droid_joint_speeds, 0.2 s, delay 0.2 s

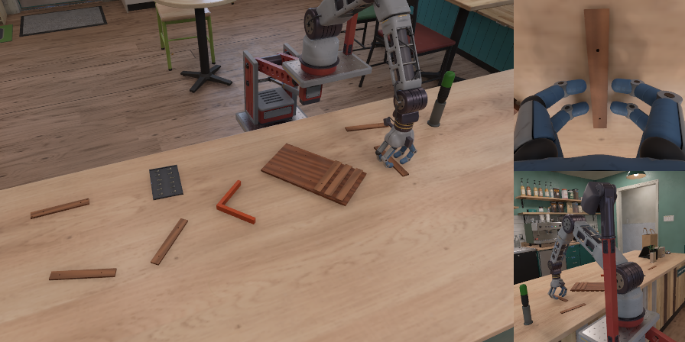R joints 3 49 93 0 38 -93, 910 -30 3, 0 0 -100, 0 100 0, 32, tips 18 -24 131, 18 24 130, -18 23 130, -18 -24 131. Torso joints 355. Base. Camera 1754 -883 928, -70 28 -66, 38 93 0

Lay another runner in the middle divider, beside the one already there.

[0.00, 0.02, 0.00, 0.00, -0.02, 0.00, 0.75, 0.000, 0.000, 0.000, 0.000, 0.000, 0.000, 0.000, 0.000, 0.000, 0.000, 0.000, 0.000, 0.000, 0.000, 0.000, 0.00]
